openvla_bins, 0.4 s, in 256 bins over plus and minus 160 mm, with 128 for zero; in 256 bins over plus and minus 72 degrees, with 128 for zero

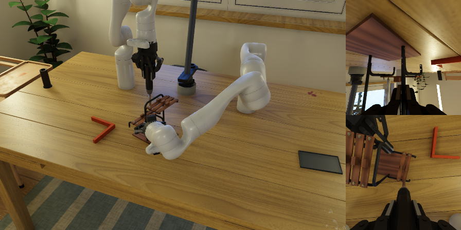R -100 -170 1241, 1 83 56, -89 -25 38, 30. L -104 40 1213, -29 -14 95, -95 19 -26, 6. Camera 814, -1 -82 -57

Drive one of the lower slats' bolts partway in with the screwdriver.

128 128 128 128 128 128 61 128 128 128 128 128 128 0
